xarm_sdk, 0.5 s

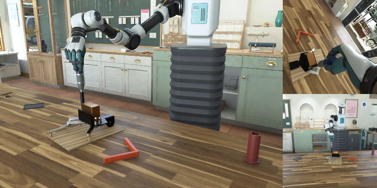R 599 -455 291, 0 -2 -100, 97 26 -1, 23, tips 17 26 125, 24 64 125, 6 66 125, -10 43 55, -22 42 50. Base. Camera 1545 139 474, -92 -30 -27, -31 95 0
arm.set_servo_cartesian([598.6, -455.5, 291.0, -179.6, 0.8, 104.9])
arm.set_gripper_position(206)
arm.move_thumb(16.9, 26.4, 124.5)
arm.move_index(23.7, 63.6, 124.7)
arm.move_middle(6.4, 65.7, 125.2)
arm.move_ring(-9.9, 42.8, 55.4)
arm.move_little(-21.8, 42.1, 50.3)
base.move(0.0, 0.0, 0.0)

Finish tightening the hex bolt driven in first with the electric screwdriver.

arm.set_servo_cartesian([604.2, -428.8, 340.2, -179.6, 0.8, 104.9])
arm.set_gripper_position(70)
arm.move_thumb(17.9, 56.4, 113.5)
arm.move_index(21.0, 48.9, 119.5)
arm.move_middle(5.4, 50.7, 118.2)
arm.move_ring(-10.0, 42.3, 55.8)
arm.move_little(-21.4, 42.1, 50.4)
base.move(-0.1, 0.1, 0.0)
